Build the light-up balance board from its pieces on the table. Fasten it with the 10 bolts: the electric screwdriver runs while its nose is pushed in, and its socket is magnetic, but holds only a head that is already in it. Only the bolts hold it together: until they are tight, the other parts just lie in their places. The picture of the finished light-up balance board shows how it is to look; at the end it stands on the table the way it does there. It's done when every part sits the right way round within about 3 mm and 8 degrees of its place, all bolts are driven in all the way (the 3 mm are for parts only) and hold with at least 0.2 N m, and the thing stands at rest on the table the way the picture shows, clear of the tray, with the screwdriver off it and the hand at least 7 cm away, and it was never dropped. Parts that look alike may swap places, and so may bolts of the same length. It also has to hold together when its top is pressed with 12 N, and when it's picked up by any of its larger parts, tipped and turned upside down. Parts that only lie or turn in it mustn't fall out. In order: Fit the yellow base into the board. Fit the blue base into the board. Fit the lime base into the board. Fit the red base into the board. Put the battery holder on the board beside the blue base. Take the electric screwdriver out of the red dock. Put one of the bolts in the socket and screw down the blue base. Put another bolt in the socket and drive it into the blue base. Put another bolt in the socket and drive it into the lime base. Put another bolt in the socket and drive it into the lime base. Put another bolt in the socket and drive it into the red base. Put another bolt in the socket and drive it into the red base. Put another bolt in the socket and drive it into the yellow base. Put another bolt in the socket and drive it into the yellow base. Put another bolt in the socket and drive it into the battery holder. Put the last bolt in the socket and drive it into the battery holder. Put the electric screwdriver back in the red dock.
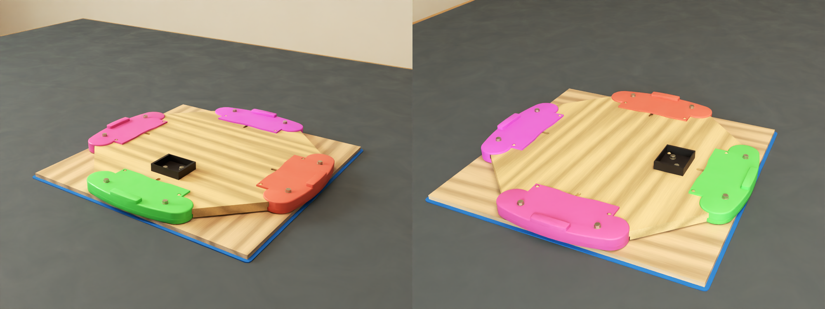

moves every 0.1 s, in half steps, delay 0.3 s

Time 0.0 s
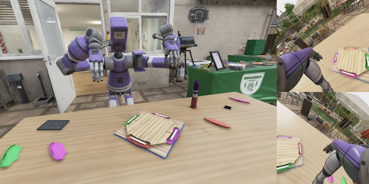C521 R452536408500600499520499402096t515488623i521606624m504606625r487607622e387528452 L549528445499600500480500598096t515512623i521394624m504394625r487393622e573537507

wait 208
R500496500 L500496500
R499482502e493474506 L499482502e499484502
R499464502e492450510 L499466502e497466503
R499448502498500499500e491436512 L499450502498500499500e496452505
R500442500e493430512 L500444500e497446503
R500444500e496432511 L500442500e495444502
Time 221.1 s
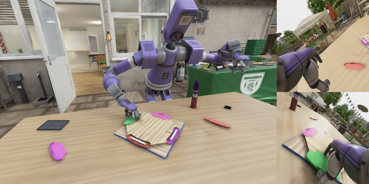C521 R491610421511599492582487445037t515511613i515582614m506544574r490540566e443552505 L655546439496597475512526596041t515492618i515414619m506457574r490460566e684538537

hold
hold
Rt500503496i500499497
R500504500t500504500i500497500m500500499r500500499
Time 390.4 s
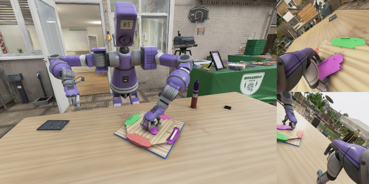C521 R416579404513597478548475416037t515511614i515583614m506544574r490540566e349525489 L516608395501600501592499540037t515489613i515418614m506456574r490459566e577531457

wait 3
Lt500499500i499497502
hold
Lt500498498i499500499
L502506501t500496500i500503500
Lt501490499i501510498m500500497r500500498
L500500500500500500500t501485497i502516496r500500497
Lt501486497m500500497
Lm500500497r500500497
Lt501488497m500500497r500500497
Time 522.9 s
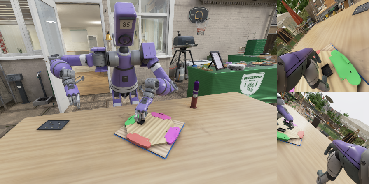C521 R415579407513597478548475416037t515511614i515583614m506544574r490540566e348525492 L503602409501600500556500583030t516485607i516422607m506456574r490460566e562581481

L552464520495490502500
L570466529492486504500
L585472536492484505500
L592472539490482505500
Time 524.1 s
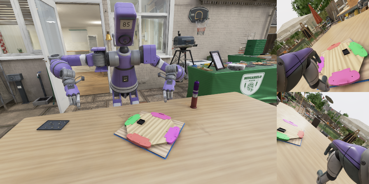C521 R415579407513597478548475416037t515511614i515583614m506544574r490540566e348524492 L544583426496598482530518594030t516485607i516422607m506456574r490460566e588565516

L556488521495488502500
L539494515497492501500
L522498508498496499500
hold
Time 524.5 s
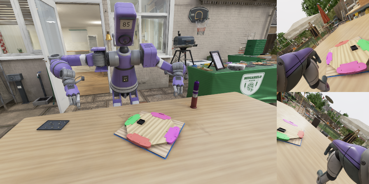C521 R415579407513597478548475416037t515511614i515583614m506544574r490540566e348524492 L560579433494597475518525595030t516485607i516422607m506456574r490460566e586562536

hold
hold
hold
hold
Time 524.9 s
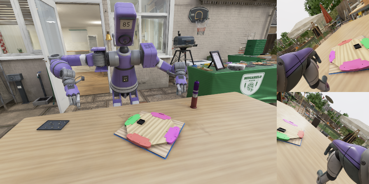C521 R415579407513597478548475416037t515511614i515583614m506544574r490540566e348524492 L563578434495596474516526595030t516485607i516422607m506456574r490460566e585563538

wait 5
B499498500
B498493500
B496487500
B495481500
B493475500
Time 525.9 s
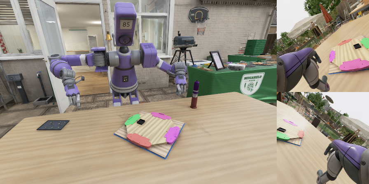C521 R414579407513597478548475416037t515511614i515583614m506544574r490540566e347524492 L563579434495597474516526595030t516485607i516422607m506456574r490460566e584563538

B492471500
B491467500
B490464500
B489463500
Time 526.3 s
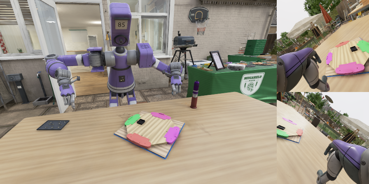C521 R404579408513597478548475416037t515511614i515583614m506544574r490540566e337524493 L553579435495597474516526595030t516485607i516422607m506456574r490460566e574563539

B489463499
B489463499
B490465500
B491466500
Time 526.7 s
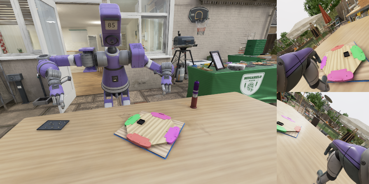C521 R388579409513597478548475416037t515511614i515583614m506544574r490540566e321524495 L537578437495597474516526595030t516485607i516422607m506456574r490460566e558563540

B492470500
B493475500
B494481500
B496486500
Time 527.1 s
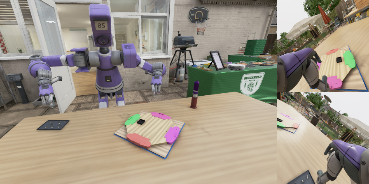C521 R373579411513597478548475416037t515511614i515583614m506544574r490540566e307524496 L522578438495597474516526595030t516485607i516422607m506456574r490460566e544563541

B498491500
hold
hold
hold
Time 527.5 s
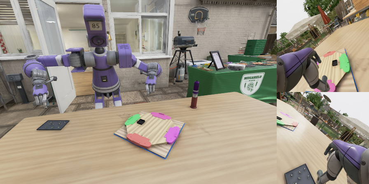C521 R367579411513597478548475416037t515511614i515583614m506544574r490540566e300524497 L515578439495597474516526595030t516485607i516422607m506456574r490460566e537563542

hold
hold
hold
hold
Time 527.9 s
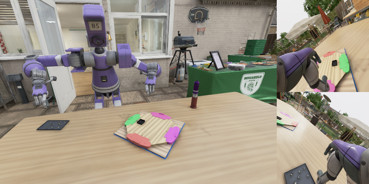C521 R367579411513597478548475416037t515511614i515583614m506544574r490540566e300524497 L515578438495597474516526595030t516485607i516422607m506456574r490460566e537563542

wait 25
Lt500500501i500499501
Lt501503506i500495508m499500508r500500503
Lt502511514i501485516m499495527r500501519
Lt501520515i502476514m498462547r498480547
Lt498524509i504483508m500440541r497446552
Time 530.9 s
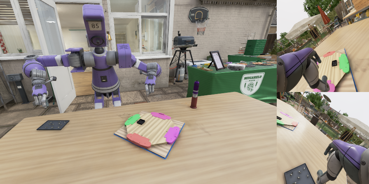C521 R367579411513597478548475416037t515511614i515583614m506544574r490540566e300524497 L515578438495597474516526595032t516485609i516420610m506457576r490460566e537563542

Lt500516503i502493502m501445524r497441536
Lt499508499i502500501m499468504r500456510
Li502498500m499488499r501481499
Lt499501500r500489498
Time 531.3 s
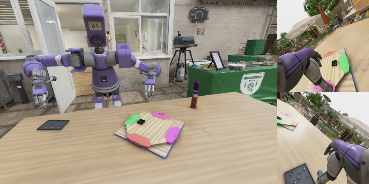C521 R367579411513597478548475416037t515511614i515583614m506544574r490540566e300524497 L515578438495597474516526595094t516510623i519396624m505405626r487416623e537563542

Lt499501500r500493499
hold
hold
hold
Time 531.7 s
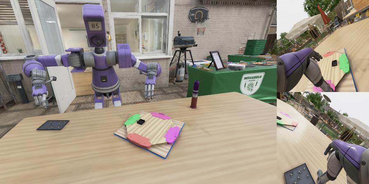C521 R367579411513597478548475416037t515511614i515583614m506544574r490540566e300524497 L515578438495597474516526595096t515512623i521394624m504394625r487395622e537563542

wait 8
L502500501
L515496506504500500500
L531492514507498498500
L554488522513498499500
L572484531518496498500
L585478536520496497500
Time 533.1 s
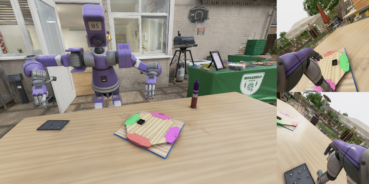C521 R367579411513597478548475416037t515511614i515583614m506544574r490540566e300524497 L517578439495597476516524596096t515512623i521394624m504393625r488394622e537563542

L590478540523496496500
L588480539521496489500
L582486537516498480500
L563496530506500468500
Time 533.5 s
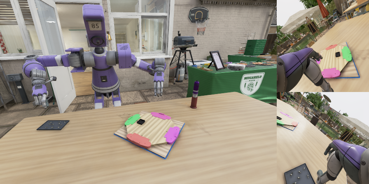C521 R367579411513597478548475416037t515511614i515583614m506544574r490540566e300524497 L535574448498599490514510598096t515512623i521394624m504393625r488394622e540557544

L547502524495502456500
L535506520491504445500
L533510521488504440500
L533514521487506437500
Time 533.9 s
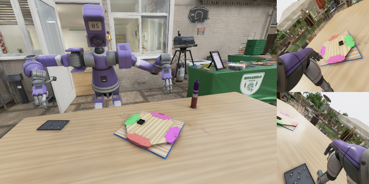C521 R367579411513597478548475416037t515511614i515583614m506544574r490540566e300524497 L548572454514599495514503599096t515512623i521394624m504393625r488394622e540556545

L535514520486506439500
L533514519486506441500
L531512520487504444500
L535514522488504442500
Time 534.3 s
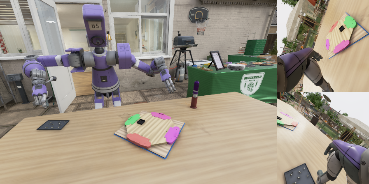C521 R367579411513597478548475416037t515511614i515583614m506544574r490540566e300524497 L558574459557581485520504598096t515512623i521394624m504393625r488394622e530564556

L537516520486506439500
L539516521486506441500
L537516520488504442500
L538516519488504446500
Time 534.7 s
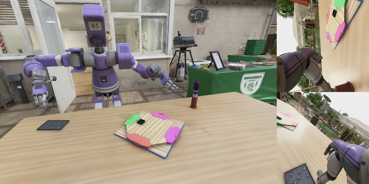C521 R367579411513597478548475416037t515511614i515583614m506544574r490540566e300524497 L565576462581554478524504597096t515512623i521394624m504393625r488394622e520570563

L539516515489504449500
L540510507491504462500
L539504498494502476500
L530500494
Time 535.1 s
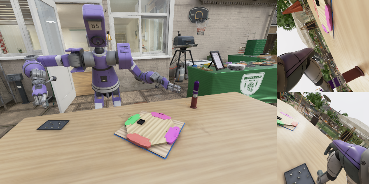C521 R367579411513597478548475416037t515511614i515583614m506544574r490540566e300524497 L575578466595512472528501596096t515512623i521394624m504393625r488394622e502578568

L519500494
L511500498500500500500
hold
hold
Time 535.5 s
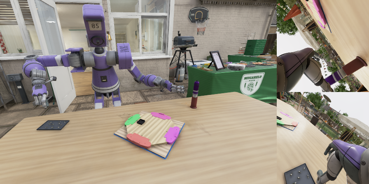C521 R367579411513597478548475416037t515511614i515583614m506544574r490540566e300524497 L581578466596501471529500596096t515512623i521394624m504393625r488394622e503580565

hold
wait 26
L504500500
L511500498
L524500494
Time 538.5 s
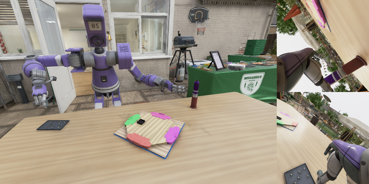C521 R367579411513597478548475416037t515511614i515583614m506544574r490540566e300524497 L582578466596501471529500596096t515512623i521394624m504393625r488394622e504580565

L536500490
L547498488
L556496487
L555496489
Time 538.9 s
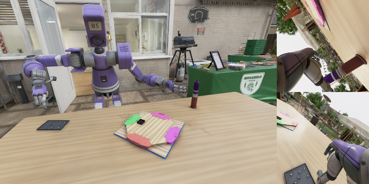C521 R367579411513597478548475416037t515511614i515583614m506544574r490540566e300524497 L586578465596501471529501596096t515512623i521394624m504393625r488394622e507579564

L548498490503500499500
L537500493
L524500492
L512502496
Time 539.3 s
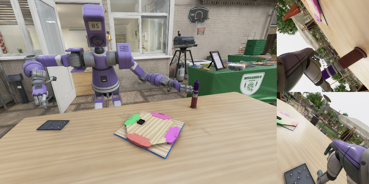C521 R367579411513597478548475416037t515511614i515583614m506544574r490540566e300524497 L596577463596501471529500596096t515512623i521394624m504393625r488394622e514576561

L505502498
hold
hold
hold
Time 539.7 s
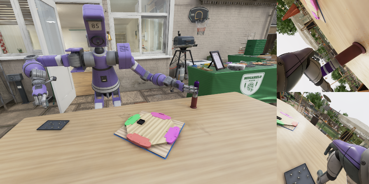C521 R367579411513597478548475416037t515511614i515583614m506544574r490540566e300524497 L601577461596500471529499596096t515512623i521394624m504393625r488394622e519574559

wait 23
L510500497
L519500494
L534498489
L541498488
L548498486
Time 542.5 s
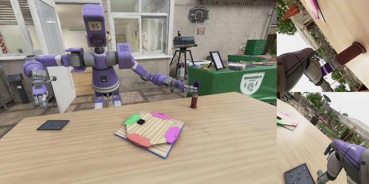C521 R367579411513597478548475416037t515511614i515583614m506544574r490540566e300524497 L602577461596500471529499596096t515512623i521394624m504393625r488394622e519574558

L545500487
L538502489
L529502492
L520500493
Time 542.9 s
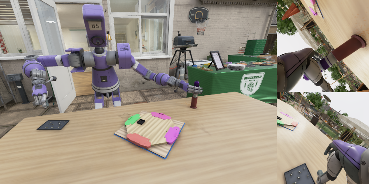C521 R367579411513597478548475416037t515511614i515583614m506544574r490540566e300524497 L611577458596500471529499596096t515512623i521394624m504393625r488394622e527570553

L515500495
L510500497
hold
hold
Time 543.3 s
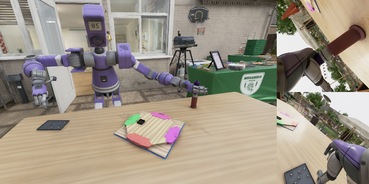C521 R367579411513597478548475416037t515511614i515583614m506544574r490540566e300524497 L616577457596500471529499596096t515512623i521394624m504393625r488394622e530568550

hold
hold
hold
hold
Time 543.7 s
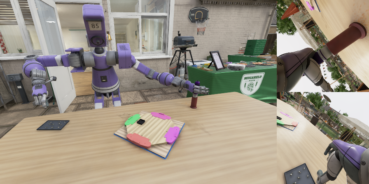C521 R367579411513597478548475416037t515511614i515583614m506544574r490540566e300524497 L617577456596500471529499596096t515512623i521394624m504393625r488394622e530568550

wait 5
Lt502494502i500514503m500505501
Lt509474504i500548496m500531497r500517501
Lt515447497i499566469m501561472r501553488
Lt515439485i499547443m501558449r502568457
Lt509452481i499517445m501532447r502549442
Lt504473482i500497471m500508466r502517451
Lt502489491i500497490m500501485r501500476
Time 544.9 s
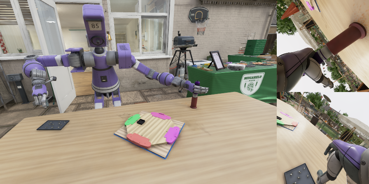C521 R367579411513597478548475416037t515511614i515583614m506544574r490540566e300524497 L617577456596500471529499596013t527476626i521454609m504441611r488430618e530568550

Lt501493493i501497490m500499487r500497486
Lt501493493i501496489m500498486r500496486
Lt500493493i501495488m500496486r500495485
Lt500493494i501494488m500495487r500493486
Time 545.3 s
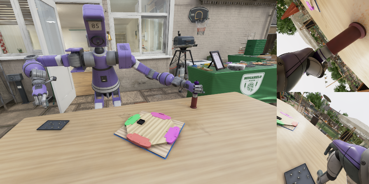C521 R367579411513597478548475416037t515511614i515583614m506544574r490540566e300524497 L617577457596500471529499596000t534442608i520463574m505462575r490466571e531568550

Lt500493495i501493487m500494486r500493484
Lt500495497i501492486m500493485r499491485
Lt500494497r499491484
Lm500492484r499490484
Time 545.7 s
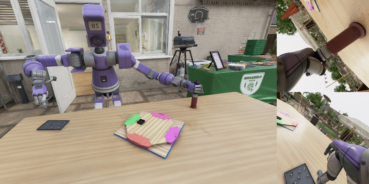C521 R367579411513597478548475416037t515511614i515583614m506544574r490540566e300524497 L617577457595500470530499595000t535438602i520463573m505463574r491467569e531568550

Li500492485r499490483
Lt499493496m501492483
hold
Lt499492496i501492485r500490483
Lt499492495m500492483
